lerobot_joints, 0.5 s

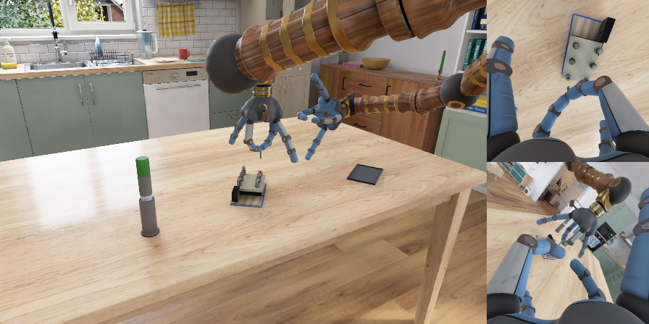R joints 54 50 -73 51 137 -94 -14, 713 -283 193, 0 100 0, 100 0 0, 19, tips 0 -19 162, 146 0 157, 0 20 163, -146 0 158. L joints 9 69 -85 70 69 -87 -25, 744 -74 124, -1 0 -100, -8 100 0, 1, tips 0 10 162, 127 0 171, 0 -10 162, -127 0 171. Torso joints 382. Base. Camera 19 726 524, 66 -65 -38, -70 -71 0
{"right_j1.pos": 54.3, "right_j2.pos": 49.9, "right_j3.pos": -73.0, "right_j4.pos": 51.1, "right_j5.pos": 137.5, "right_j6.pos": -94.2, "right_j7.pos": -13.6, "right_grip.pos": 10, "right_thumb_x.pos": 0.0, "right_thumb_y.pos": -19.4, "right_thumb_z.pos": 162.4, "right_index_x.pos": 145.9, "right_index_y.pos": -0.1, "right_index_z.pos": 157.3, "right_middle_x.pos": 0.2, "right_middle_y.pos": 19.5, "right_middle_z.pos": 162.9, "right_ring_x.pos": -146.0, "right_ring_y.pos": -0.1, "right_ring_z.pos": 157.6, "left_j1.pos": 9.0, "left_j2.pos": 69.5, "left_j3.pos": -85.3, "left_j4.pos": 69.6, "left_j5.pos": 69.2, "left_j6.pos": -87.1, "left_j7.pos": -25.4, "left_grip.pos": 0, "left_thumb_x.pos": 0.0, "left_thumb_y.pos": 10.5, "left_thumb_z.pos": 161.7, "left_index_x.pos": 127.1, "left_index_y.pos": 0.0, "left_index_z.pos": 171.3, "left_middle_x.pos": -0.1, "left_middle_y.pos": -10.0, "left_middle_z.pos": 161.5, "left_ring_x.pos": -127.3, "left_ring_y.pos": -0.2, "left_ring_z.pos": 171.3, "t1.pos": 381.7, "forward.pos": 0.0, "left.pos": 0.0, "turn_left.pos": 0.0}

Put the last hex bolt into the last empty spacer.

{"right_j1.pos": 54.2, "right_j2.pos": 50.0, "right_j3.pos": -73.0, "right_j4.pos": 51.1, "right_j5.pos": 137.5, "right_j6.pos": -94.2, "right_j7.pos": -13.7, "right_grip.pos": 10, "right_thumb_x.pos": 0.0, "right_thumb_y.pos": -19.5, "right_thumb_z.pos": 162.4, "right_index_x.pos": 145.8, "right_index_y.pos": -0.1, "right_index_z.pos": 157.4, "right_middle_x.pos": 0.2, "right_middle_y.pos": 19.9, "right_middle_z.pos": 162.3, "right_ring_x.pos": -145.5, "right_ring_y.pos": -0.2, "right_ring_z.pos": 157.7, "left_j1.pos": 8.8, "left_j2.pos": 68.7, "left_j3.pos": -86.0, "left_j4.pos": 68.6, "left_j5.pos": 68.6, "left_j6.pos": -86.0, "left_j7.pos": -29.7, "left_grip.pos": 0, "left_thumb_x.pos": 0.0, "left_thumb_y.pos": 8.9, "left_thumb_z.pos": 160.6, "left_index_x.pos": 126.8, "left_index_y.pos": 0.0, "left_index_z.pos": 171.5, "left_middle_x.pos": -0.2, "left_middle_y.pos": -7.2, "left_middle_z.pos": 159.7, "left_ring_x.pos": -127.1, "left_ring_y.pos": -0.2, "left_ring_z.pos": 171.5, "t1.pos": 381.7, "forward.pos": -0.1, "left.pos": 0.0, "turn_left.pos": 0.0}
